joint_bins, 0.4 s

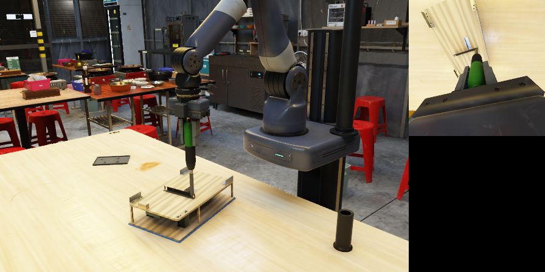R joints 3 28 103 0 50 159, 437 -19 1012, 0 -1 -100, -32 95 -1, 30. Torso joints 588. Base. Camera 1016 822 1332, -57 -77 -29, -79 61 -3

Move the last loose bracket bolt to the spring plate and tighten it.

128 132 130 128 123 128 0 128 128 128 128
